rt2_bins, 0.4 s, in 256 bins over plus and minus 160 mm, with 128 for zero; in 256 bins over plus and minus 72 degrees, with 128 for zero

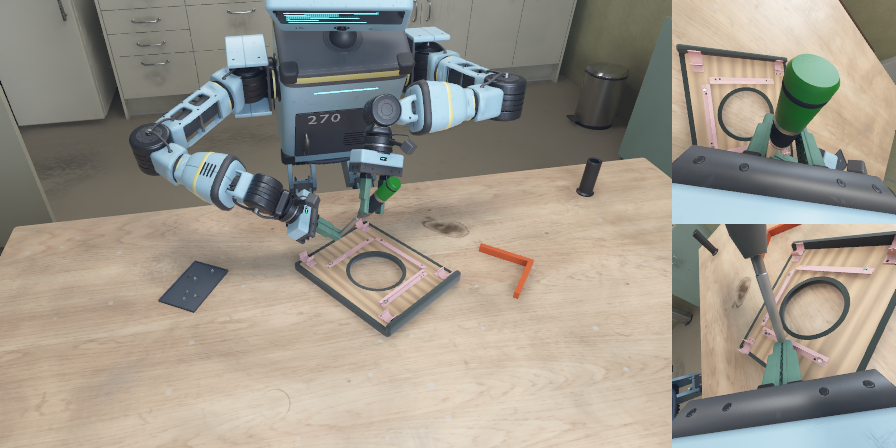R 497 -92 93, -1 76 -65, 92 -25 -30, 1. L 559 -21 202, 53 -20 -82, 23 -90 37, 31. Base. Camera 1480 -264 876, -79 14 -60, 18 98 -1

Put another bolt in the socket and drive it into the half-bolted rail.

0 128 128 128 128 128 128 254 128 127 129 118 115 105 255 128 128 128
